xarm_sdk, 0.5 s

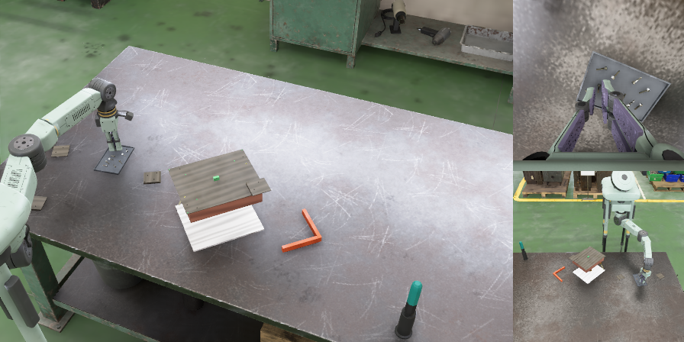R 899 155 34, -1 -1 -100, -87 -50 1, 10. Base. Camera -396 -983 1448, 66 29 -69, 39 -92 -1
arm.set_servo_cartesian([899.2, 155.2, 33.8, 179.6, -0.1, -60.1])
arm.set_gripper_position(74)
base.move(0.0, 0.0, 0.0)

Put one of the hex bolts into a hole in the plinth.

arm.set_servo_cartesian([899.0, 153.8, 20.1, 179.6, -0.1, -60.1])
base.move(0.1, -0.1, 0.0)
